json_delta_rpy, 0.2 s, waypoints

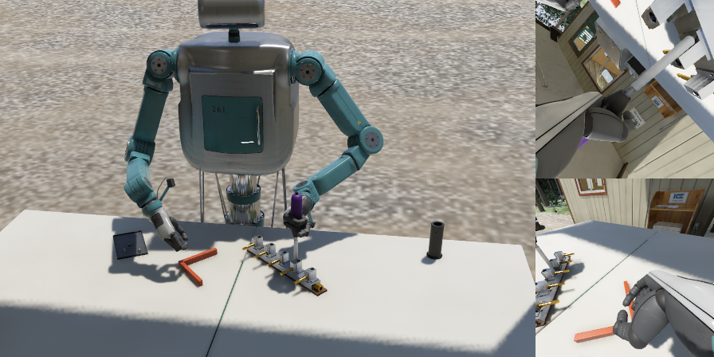R 439 -85 837, -31 57 -76, 95 26 -20, 2, tips 17 34 106, 18 60 108, 7 44 74. L 488 287 940, 81 59 1, -59 80 -12, 0, tips 35 -64 103, 20 -37 68, 5 -37 67. Base. Camera 2022 438 1841, -89 -15 -43, -16 99 -2

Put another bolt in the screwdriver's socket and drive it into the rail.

{"right": {"position": {"x": 0.0, "y": 0.2, "z": 0.0}, "thumb": {"thumb_x": 0.1, "thumb_y": 0.7, "thumb_z": 0.0}, "index": {"index_x": 0.0, "index_y": -0.2, "index_z": 0.0}, "middle": {"middle_x": 0.0, "middle_y": 0.0, "middle_z": -0.7}}, "left": {"position": {"x": -1.3, "y": 1.3, "z": -0.9}, "rotation": {"roll": 0.3, "pitch": 0.0, "yaw": 0.0}, "thumb": {"thumb_x": -0.7, "thumb_y": -1.9, "thumb_z": -1.0}, "index": {"index_x": 1.7, "index_y": -8.1, "index_z": -10.3}, "middle": {"middle_x": 0.5, "middle_y": -9.7, "middle_z": -9.9}}}
